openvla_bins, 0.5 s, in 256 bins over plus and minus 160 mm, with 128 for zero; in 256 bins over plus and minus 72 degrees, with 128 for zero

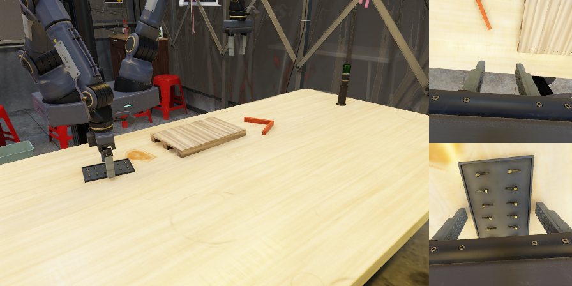R -333 70 998, 0 92 40, 44 36 -82, 110. L 91 -368 1292, 0 92 40, -77 25 -58, 48. Base. Camera 477, 0 -92 -40

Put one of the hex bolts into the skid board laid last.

129 132 129 128 128 128 161 128 128 128 128 128 128 110 128 128 128
